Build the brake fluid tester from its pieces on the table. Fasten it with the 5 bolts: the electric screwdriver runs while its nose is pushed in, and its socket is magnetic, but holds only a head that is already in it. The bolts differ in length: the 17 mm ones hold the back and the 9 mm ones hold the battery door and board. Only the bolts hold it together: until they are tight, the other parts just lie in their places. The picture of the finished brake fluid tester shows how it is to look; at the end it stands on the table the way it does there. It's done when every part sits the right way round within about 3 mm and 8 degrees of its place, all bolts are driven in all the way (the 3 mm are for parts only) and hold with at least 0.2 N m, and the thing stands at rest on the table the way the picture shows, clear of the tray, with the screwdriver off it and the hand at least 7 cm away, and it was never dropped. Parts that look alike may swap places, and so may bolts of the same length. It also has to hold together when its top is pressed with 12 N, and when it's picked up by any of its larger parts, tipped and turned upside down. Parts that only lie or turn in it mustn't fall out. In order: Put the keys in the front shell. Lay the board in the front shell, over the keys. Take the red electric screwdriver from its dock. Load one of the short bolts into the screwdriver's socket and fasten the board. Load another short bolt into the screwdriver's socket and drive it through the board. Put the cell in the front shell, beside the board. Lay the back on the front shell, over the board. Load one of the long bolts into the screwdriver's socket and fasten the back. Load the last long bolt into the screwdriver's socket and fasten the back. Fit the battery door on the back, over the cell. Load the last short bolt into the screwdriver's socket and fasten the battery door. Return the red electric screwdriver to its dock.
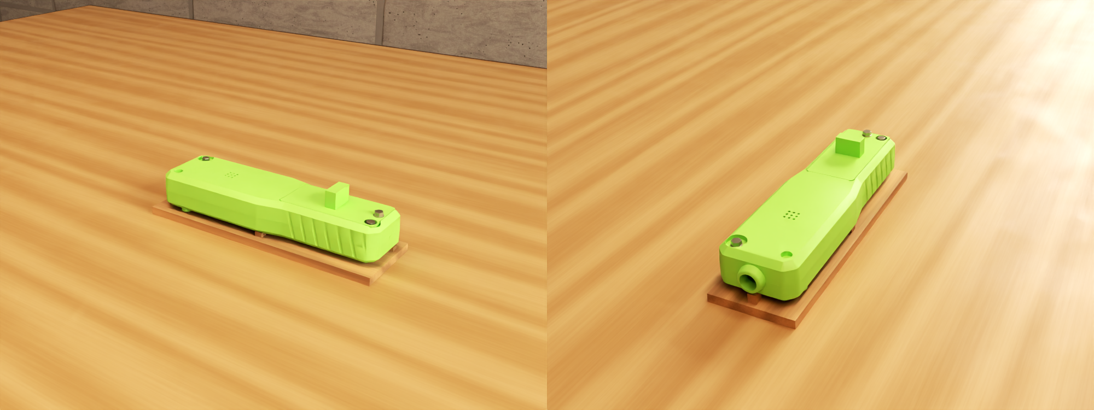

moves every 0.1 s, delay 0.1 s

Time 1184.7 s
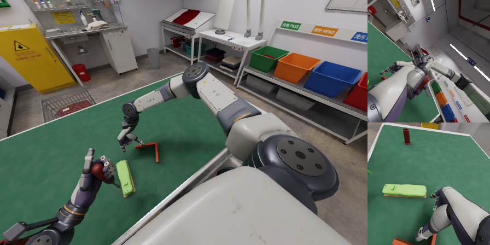C548 R433644333531590470405528485070t515488623i515604624m506543574r490540566l479539559e514557350 L447595291587484547548503413000t566404578i521458584m505464577r489467571l471453578e415622166 E461548

hold
hold
hold
hold
hold
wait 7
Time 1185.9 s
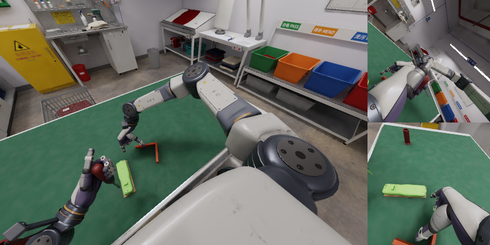C548 R433644333531590470405528485070t515488623i515604624m506543574r490540566l479539559e514557350 L447595291587484547548503413000t566404578i521458584m505464577r489467571l471453578e415622166 E461548

hold
hold
hold
hold
hold
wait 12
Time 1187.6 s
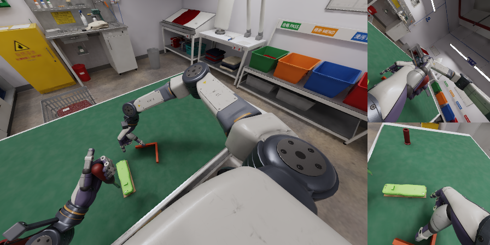C548 R433644333531590470405528485070t515488623i515604624m506543574r490540566l479539559e514557350 L447595291587484547548503413000t566404578i521458584m505464577r489467571l471453578e415622166 E461548

hold
hold
hold
hold
hold
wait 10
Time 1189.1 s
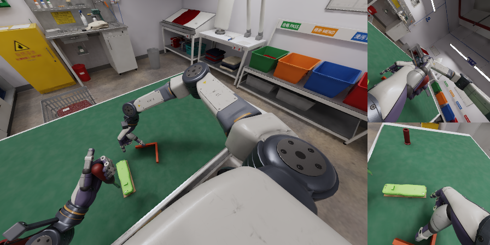C548 R433644333531590470405528485070t515488623i515604624m506543574r490540566l479539559e514557350 L447595291587484547548503413000t566404578i521458584m505464577r489467571l471453578e415622166 E461548

hold
hold
hold
hold
hold
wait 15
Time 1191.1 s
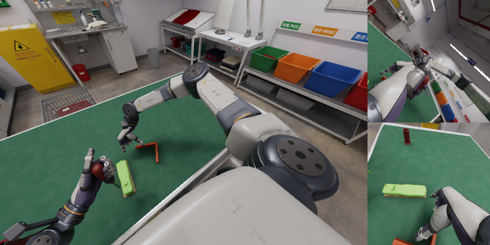C548 R433644333531590470405528485070t515488623i515604624m506543574r490540566l479539559e514557350 L447595291587484547548503413000t566404578i521458584m505464577r489467571l471453578e415622166 E461548

hold
hold
hold
hold
hold
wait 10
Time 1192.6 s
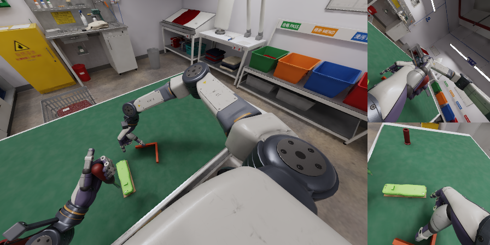C548 R433644333531590470405528485070t515488623i515604624m506543574r490540566l479539559e514557350 L447595291587484547548503413000t566404578i521458584m505464577r489467571l471453578e415622166 E461548

hold
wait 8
R501502499 L500502500
R501506497 L501505500
R502513494 L501512500501500500500
R502519491 L500518500m501499494
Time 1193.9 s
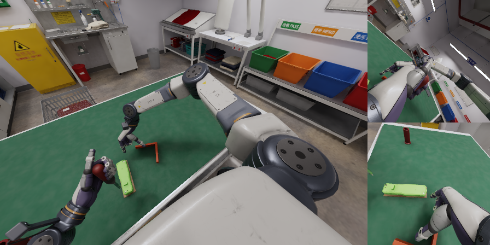C548 R433647332531590470405528485070t515488623i515604624m506543574r490540566l479539559e514559350 L447597291587484547548503413000t566404578i521458584m505464577r489467571l471453578e419623166 E461548

R504523490 L500522500501500500500
R505523490 L500524500502500500500
R504521492 L500522500
R503519494 L500519500
R501517497 L499516500500501500500
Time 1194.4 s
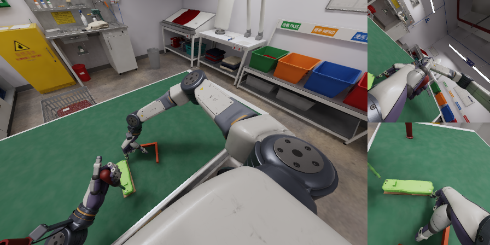C548 R435658328531590470405528485070t515488623i515604624m506543574r490540566l479539559e512565348 L447608291586482547548505413000t566404578i521458584m505464577r489468571l471453578e431629167 E461548

R499513499 L500513500
R499510500500501500500 L500509500
R499506500 L501505500
R500504500 L501502499
hold
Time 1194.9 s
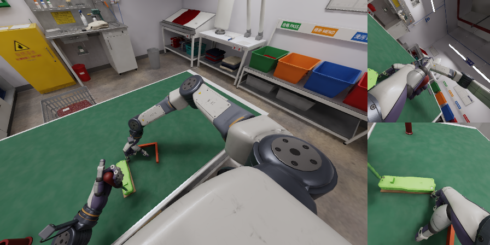C548 R435662327531590470405528486070t515488623i515603624m506543574r490540566l479539559e511568347 L447613291587481546548505412000t566404578i521458584m505464577r489468571l471453578e435630167 E461548

Ri500503499
hold
Ri500503499
Ri500503499
Ri500503499
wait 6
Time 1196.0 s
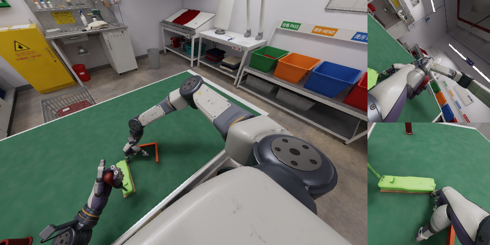C548 R435662328531590470405528486071t515488623i515605624m506543574r490540566l479539559e511568348 L447613291587482546548505412000t566404578i521458584m505464577r489468571l471453578e434630167 E461548

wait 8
Ri499503499
hold
hold
hold
hold
hold
hold
Ri500502499
hold
hold
hold
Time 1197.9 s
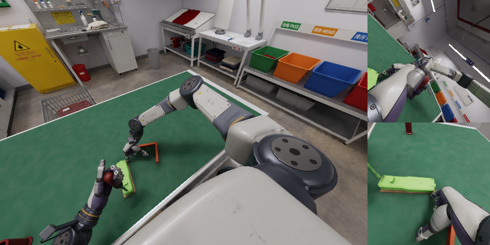C548 R435663327531590470405528486071t515488623i515605624m506543574r490540566l479539559e511568348 L447613291587482546548505412000t566404578i521458584m505464577r489468571l471453578e435630167 E461548

R501500500
Ri500504499
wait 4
Ri499502499
hold
hold
Ri499501500
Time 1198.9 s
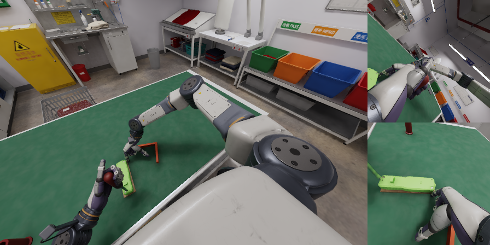C548 R435662328531590470405528486072t515488623i515607623m506543574r490540566l479539559e511568348 L447613291587482546548505412000t566404578i521458584m505464577r489468571l471453578e434630167 E461548

hold
hold
hold
Ri500501499
hold
hold
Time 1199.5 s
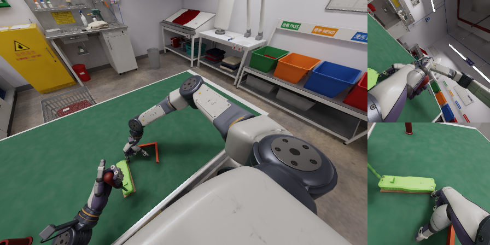C548 R435662327531590470405528486071t515488623i515604624m506543574r490540566l479539559e511568348 L447613291587482546548505412000t566404578i521458584m505464577r489468571l471453578e435630167 E461548

hold
hold
Ri500504499
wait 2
Ri500503499
hold
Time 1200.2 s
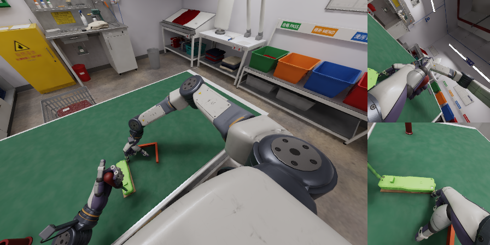C548 R435662328531590470405528486072t515488623i515606623m506543574r490540566l479539559e511568348 L447613291587482546548505412000t566404578i521458584m505464577r489468571l471453578e434630167 E461548

Ri500502499
hold
Ri500501500
hold
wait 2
Ri501500500
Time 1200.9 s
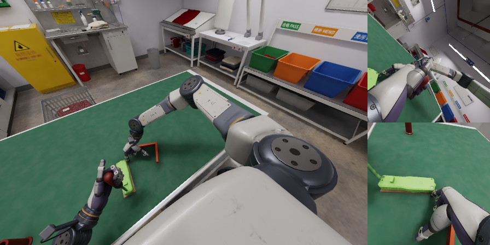C548 R435662328531590470405528486072t515488623i516606623m506543574r490540566l479539559e512568348 L447613291587482546548505412000t566404578i521458584m505464577r489468571l471453578e434630167 E461548

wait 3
Ri500499500
Ri500498500
Ri500497501
Ri500496501
Ri500495502
Ri500494502
Ri500493502
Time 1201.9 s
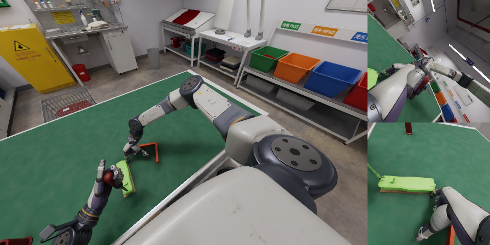C548 R435662327531590470405528486070t515488623i516603624m506543574r490540566l479539559e511568348 L447613291587482546548505412000t566404578i521458584m505464577r489468571l471453578e435630167 E461548

hold
Ri499495501
hold
Ri499496501
hold
hold
hold
Ri500498500
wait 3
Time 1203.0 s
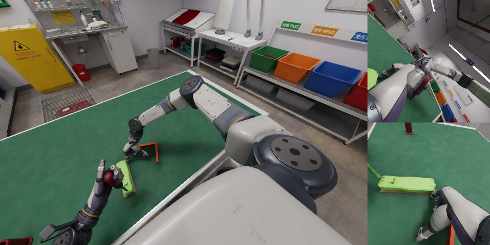C548 R435662327531590470405528486067t515488623i515597626m506543574r490540566l479539559e512568348 L447613291587482546548505412000t566404578i521458584m505464577r489468571l471453578e435630167 E461548

hold
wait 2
Ri500498501
Ri500497501
hold
hold
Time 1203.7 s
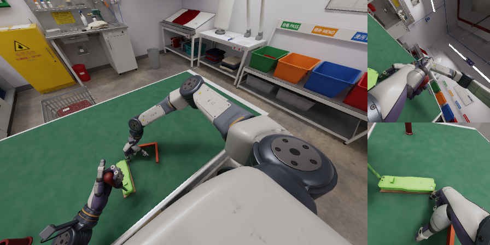C548 R435662328530590470405528486067t515488623i516597626m506543574r490540566l479539559e512568348 L447613291587482546548505412000t566404578i521458584m505464577r489468571l471453578e435630167 E461548

Ri500498500 L500500501
Ri500499500 L500501501
L500502501
L500502501
L500502501
Ri499500500 L500502500
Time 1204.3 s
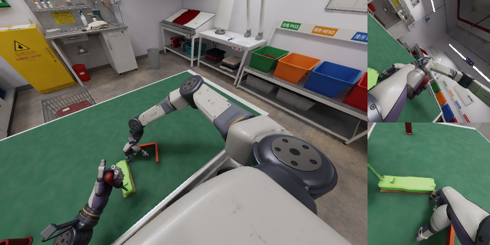C548 R435662328531590470405528486067t515488623i516597626m506543574r490540566l479539559e512568348 L447614291587481546548505412000t566404578i521458584m505464577r489468571l471453578e435630168 E461548

hold
L500501500
L500501500
L500501500
L500502500
R500500500500500500500 L500500500
Ri500501500
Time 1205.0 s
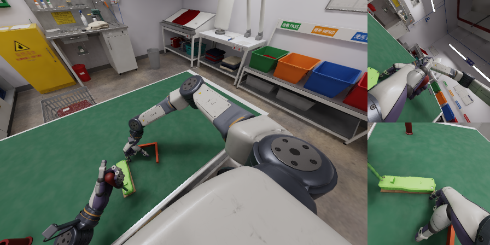C548 R435662328531590470405528486067t515488623i515597626m506543574r490540566l479539559e511568348 L447614291587482546548505412000t566404578i521458584m505464577r489468571l471453578e435630168 E461548

hold
hold
Ri500501499
Ri500502499
hold
Ri500505499
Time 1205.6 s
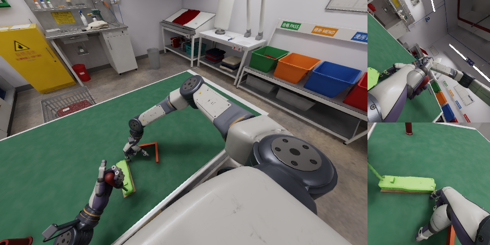C548 R435662327531590470405528486068t515488623i515599625m506543574r490540566l479539559e512568348 L447614291587482546548505412000t566404578i521458584m505464577r489468571l471453578e435630168 E461548

Ri500505498
Ri500504499 L500499500
Ri500503499 L500498500
Ri500502500 L500496500
Ri500502500 L500496501
R500500500 L500497501
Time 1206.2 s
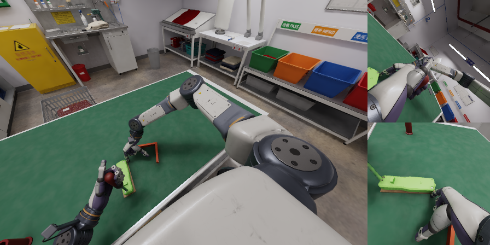C548 R435662327531590470405528486071t515488623i515605624m506543574r490540566l479539559e512568348 L447613291587482546548505412000t566404578i521458584m505464577r489468571l471453578e435630168 E461548

L500498501
hold
hold
hold
hold
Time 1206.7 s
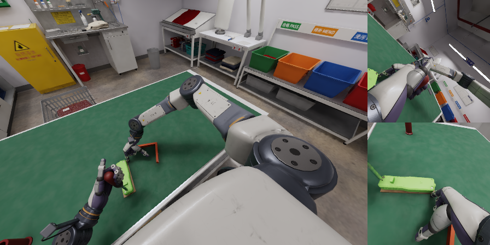C548 R435662327531590470405528486071t515488623i515606624m506543574r490540566l479539559e512568348 L447613292587482546548505412000t566404578i521458584m505464577r489468571l471453578e434630168 E461548

hold
hold
hold
hold
hold
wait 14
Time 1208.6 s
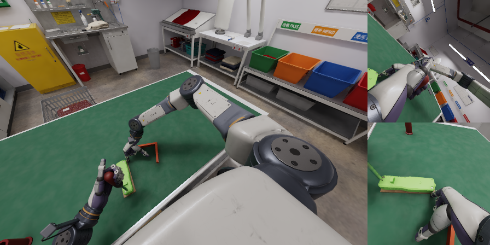C548 R435662327531590470405528486071t515488623i515606624m506543574r490540566l479539559e512568348 L447613292587482546548505412000t566404578i521458584m505464577r489468571l471453578e434630168 E461548

hold
hold
hold
hold
hold
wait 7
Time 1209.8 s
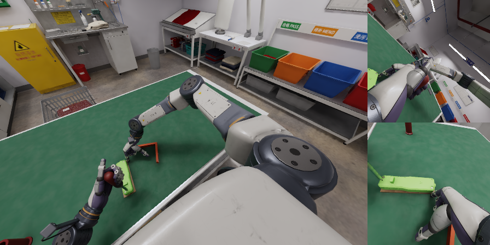C548 R435662327531590470405528486071t515488623i515606624m506543574r490540566l479539559e512568348 L447613292587482546548505412000t566404578i521458584m505464577r489468571l471453578e434630168 E461548

hold
hold
hold
hold
hold
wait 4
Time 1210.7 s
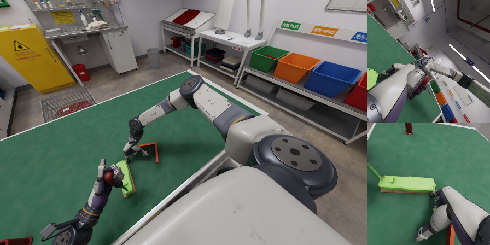C548 R435662327531590470405528486071t515488623i515606624m506543574r490540566l479539559e512568348 L447613292587482546548505412000t566404578i521458584m505464577r489468571l471453578e434630168 E461548

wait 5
L500500499
L500501499
L500502499
L500502499
L500502500
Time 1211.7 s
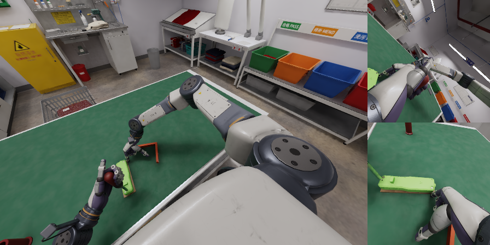C548 R435662327531590470405528486071t515488623i515606624m506543574r490540566l479539559e512568348 L447613291587482546548505412000t566404578i521458584m505464577r489468571l471453578e435630168 E461548

hold
L500501500
hold
L500501500
hold
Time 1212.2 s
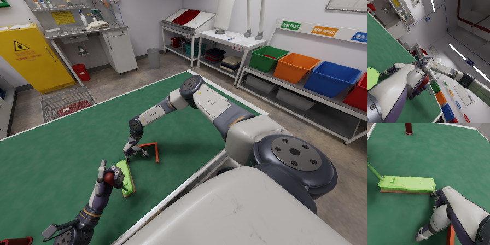C548 R435662327531590470405528486071t515488623i515606624m506543574r490540566l479539559e512568348 L447614291587482546548505412000t566404578i521458584m505464577r489468571l471453578e436630168 E461548

L500501500
L500501500
L500502500
L500502500
L500502500
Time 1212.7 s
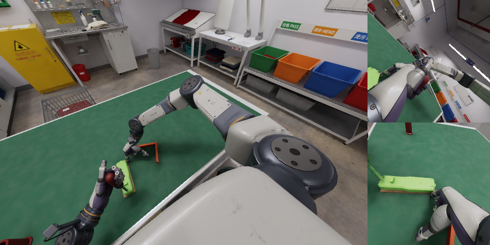C548 R435662327531590470405528486071t515488623i515606624m506543574r490540566l479539559e512568348 L447615291587482546548505412000t566404578i521458584m505464577r489468571l471453578e436630168 E461548

hold
L500499500
hold
hold
hold
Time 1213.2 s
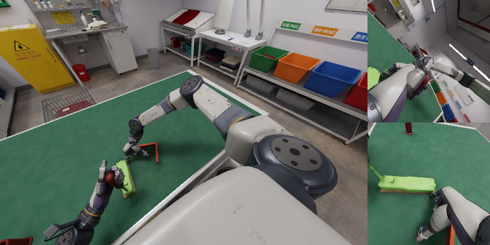C548 R435662327531590470405528486071t515488623i515606624m506543574r490540566l479539559e512568348 L447616291587482546548505412000t566404578i521458584m505464577r489468571l471453578e436630168 E461548

hold
hold
L500500500
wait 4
L500500499
L500501499
L500502500
L500503500
L500504500
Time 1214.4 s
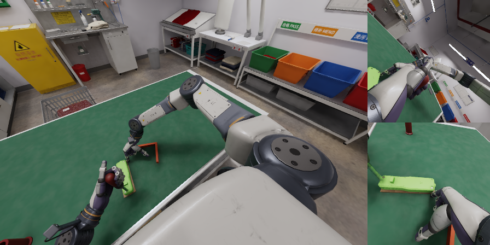C548 R435662327531590470405528486071t515488623i515606624m506543574r490540566l479539559e512568348 L447616291587482546548505412000t566404578i521458584m505464577r489468571l471453578e436630168 E461548

L500505500
L499505500
hold
L499504500
hold
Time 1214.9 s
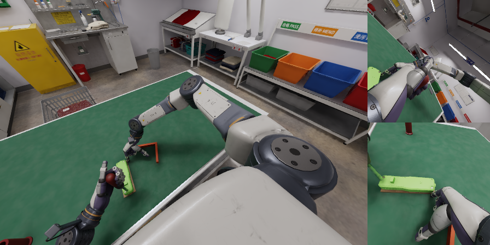C548 R435662328531590470405528486071t515488623i515606624m506543574r490540566l479539559e511568348 L447616291587482546548505412000t566404578i521458584m505464577r489468571l471453578e436630168 E461548

L499504501
hold
L499504500
L499504500
L499504500
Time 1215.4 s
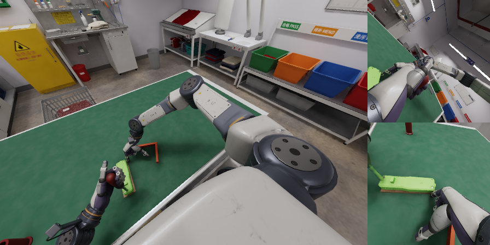C548 R435662328531590470405528486071t515488623i515606624m506543574r490540566l479539559e511568348 L447617291587482546548505412000t566404578i521458584m505464577r489468571l471453578e436630169 E461548

L499504500
hold
L499504500
hold
L499504500
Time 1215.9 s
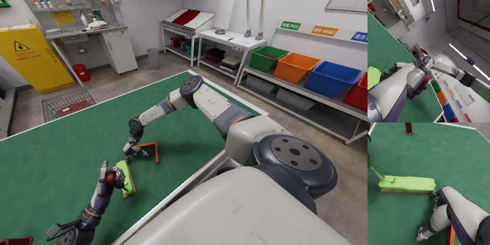C548 R435662328531590470405528486071t515488623i515606624m506543574r490540566l479539559e511568348 L447617291587482546548505412000t566404578i521458584m505464577r489468571l471453578e436631169 E461548

hold
L499504500
hold
L499504500
hold
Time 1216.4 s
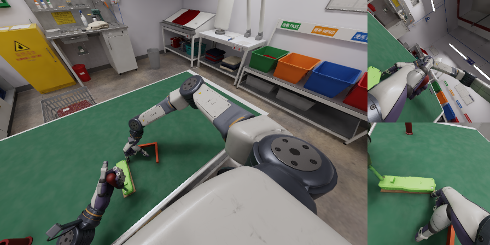C548 R435662328531590470405528486071t515488623i515606624m506543574r490540566l479539559e511568348 L447617291587483546548505412000t566404578i521458584m505464577r489468571l471453578e437631169 E461548

hold
L499504499
hold
L499504500
L499505501
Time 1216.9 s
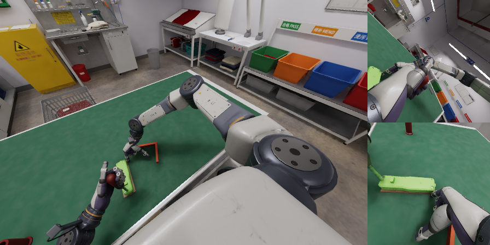C548 R435662328531590470405528486071t515488623i515606624m506543574r490540566l479539559e511568348 L447617291587483546548505412000t566404578i521458584m505464577r489468571l471453578e437631169 E461548

hold
hold
hold
L499504500
hold
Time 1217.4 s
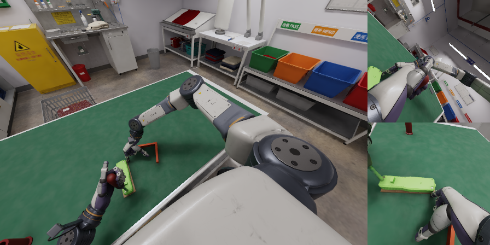C548 R435662328531590470405528486071t515488623i515606624m506543574r490540566l479539559e511568348 L447618291587483546548505412000t566404578i521458584m505464577r489468571l471453578e437631169 E461548

hold
L499505500500500499500r500500496l500501498
L499505500m500499493
hold
L499505499
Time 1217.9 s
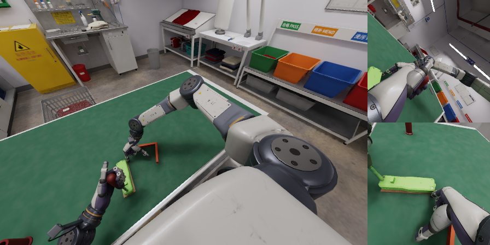C548 R435662328531590470405528486071t515488623i515605624m506543574r490540566l479539559e511568348 L447618291587483546548506412000t567405578i521458584m505464577r489468571l471453577e437631169 E461548

hold
hold
L499505500
hold
hold
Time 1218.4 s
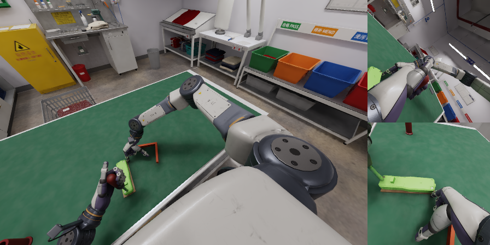C548 R435662328531590470405528486071t515488623i515605624m506543574r490540566l479539559e511568348 L447618291587483546548506412000t567405578i521458584m505464577r489468571l471454577e437631169 E461548

hold
hold
hold
hold
hold
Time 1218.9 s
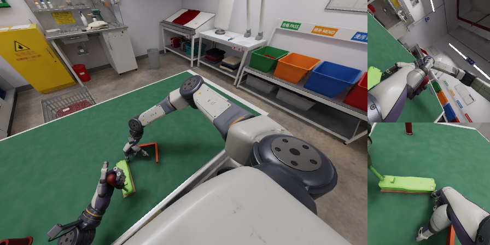C548 R435662328531590470405528486071t515488623i515605624m506543574r490540566l479539559e511568348 L447618291587483546548506412000t567405578i521458584m505464577r489468571l471454577e437631169 E461548

hold
hold
hold
hold
hold
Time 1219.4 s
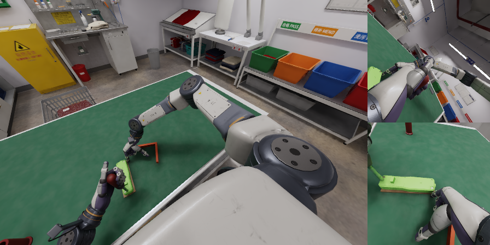C548 R435662328531590470405528486071t515488623i515605624m506543574r490540566l479539559e511568348 L447618291587483546548506412000t567405578i521458584m505464577r489468571l471454577e437631169 E461548

R499497500
R499492500
R500486500 L499504500499499499500
R500482499 L498504501500498499500
R500481498 L499503500500498499500
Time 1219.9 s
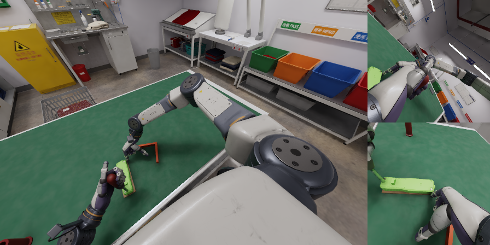C548 R435659327531590470405528486071t515488623i515605624m506543574r490540566l479539559e512565348 L447618291587483547548506412000t567405578i521458584m505464577r489468571l471454577e437631168 E461548

R501484496 L499503500
R502489490 L499503500499498499500
R503494483
R503499478e494487499 L499503500500498499500
R502500476e485479496 Le506501500
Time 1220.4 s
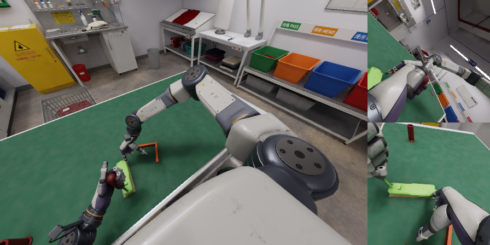C548 R436652322531590470405528486071t515488623i515605624m506543574r490540566l479539559e512557349 L447618292585483549551506414000t567405578i521458584m505464577r489468571l471454577e438631168 E461548

R501500476e479474492 L498502500499498499500
R501499476 Le506497499
R503501476 L499503500500498499500
R504502477 L499502500
R502500482
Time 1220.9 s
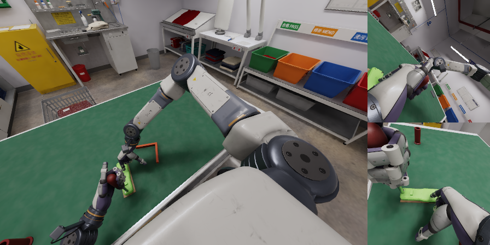C548 R437652310530590470405528486071t515488623i515605624m506543574r490540566l479539559e502545345 L446617292584483552553506416000t567405578i521458584m505464577r489468571l471453577e441631168 E461548

R502505487 L500502501499499499500e500500499
R501506494
R500506498 L500502500499498500500
R500505500 L499501500500498500500
R499504500
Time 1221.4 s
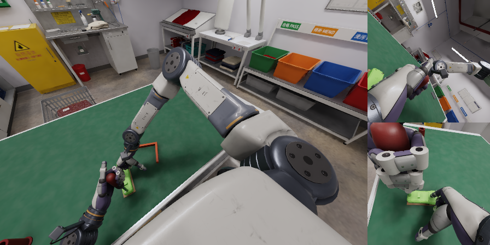C548 R438654305530590470405527486071t515488623i515605624m506543574r490540566l479539559e499544343 L446617292583483554555505417000t567405578i521458584m505464577r489468571l471454577e441631167 E461548

L499501500499499499500
L499500500499499499500
L499498500
Ri499503499 L500496500
L500494500500499500500
